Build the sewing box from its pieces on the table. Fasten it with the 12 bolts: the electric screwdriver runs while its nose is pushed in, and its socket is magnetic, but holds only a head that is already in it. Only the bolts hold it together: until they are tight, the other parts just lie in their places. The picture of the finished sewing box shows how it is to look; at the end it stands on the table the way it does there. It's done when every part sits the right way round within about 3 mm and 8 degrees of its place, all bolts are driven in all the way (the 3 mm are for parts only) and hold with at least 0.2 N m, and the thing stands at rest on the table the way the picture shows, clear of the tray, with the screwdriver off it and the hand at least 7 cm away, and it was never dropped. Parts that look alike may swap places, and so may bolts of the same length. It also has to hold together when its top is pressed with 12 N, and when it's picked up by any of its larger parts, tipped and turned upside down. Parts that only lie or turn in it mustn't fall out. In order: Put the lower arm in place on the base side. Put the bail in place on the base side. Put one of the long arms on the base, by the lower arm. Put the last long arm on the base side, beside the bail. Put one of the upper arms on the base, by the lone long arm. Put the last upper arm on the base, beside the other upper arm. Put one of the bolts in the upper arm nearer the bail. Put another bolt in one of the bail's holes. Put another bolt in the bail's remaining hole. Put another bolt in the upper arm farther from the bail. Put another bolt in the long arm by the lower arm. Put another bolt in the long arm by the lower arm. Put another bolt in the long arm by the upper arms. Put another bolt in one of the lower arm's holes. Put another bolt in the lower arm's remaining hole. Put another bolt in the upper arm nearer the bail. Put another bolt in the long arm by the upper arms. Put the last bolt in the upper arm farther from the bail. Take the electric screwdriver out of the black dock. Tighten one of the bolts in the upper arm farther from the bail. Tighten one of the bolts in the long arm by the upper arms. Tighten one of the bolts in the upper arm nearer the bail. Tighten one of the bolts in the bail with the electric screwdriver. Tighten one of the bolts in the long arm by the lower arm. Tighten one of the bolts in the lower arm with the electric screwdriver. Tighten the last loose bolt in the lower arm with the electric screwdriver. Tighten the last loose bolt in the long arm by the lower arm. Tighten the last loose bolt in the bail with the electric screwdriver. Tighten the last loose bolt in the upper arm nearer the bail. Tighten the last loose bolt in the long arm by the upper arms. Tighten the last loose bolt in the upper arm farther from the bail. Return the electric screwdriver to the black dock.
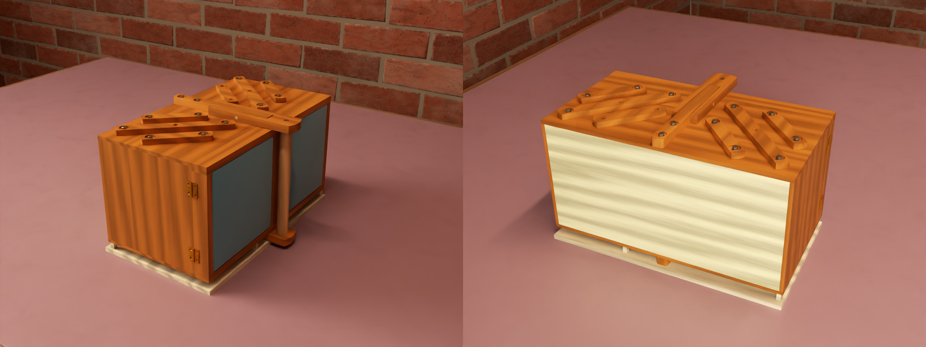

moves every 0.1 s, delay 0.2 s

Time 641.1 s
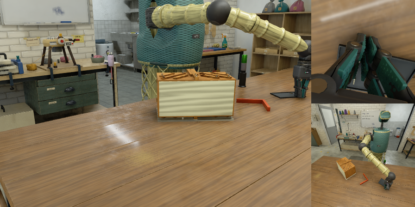C517 R690591592500600499401500489006e578489589

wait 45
R499496500499500500500
R497485499
R490475497497501499500
R478474493495502499500
R465478489492503499500
R457481485491504500500
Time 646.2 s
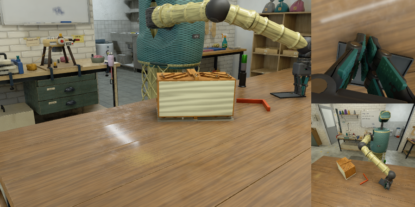C517 R688585591501600497401500490006e576484588

R453481484490504500500
R453479485489505500500
R454477486489505500500
R453478485489505501500
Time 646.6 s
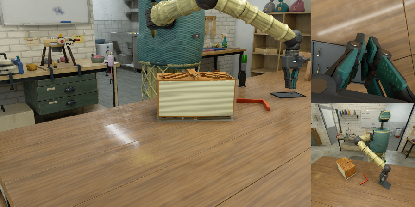C517 R671577586502599483400501495006e562470582

R451480484489505501500
R452479485489505501500e467472497
R452478486489505501500
R452481486489505502500
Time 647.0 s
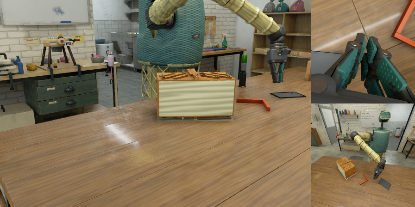C517 R651568579501595467400501502006e547454580

R452483486488505502500
R453484485488505502500
R454484485488505502500
R454484484488506503500
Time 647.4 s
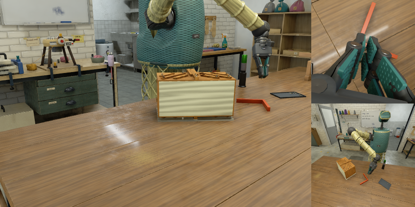C517 R630559573497588452400502508006e533443579

R458485486490505502500
R465487489492504502500
R472490491493503502500
R478493493494503502500
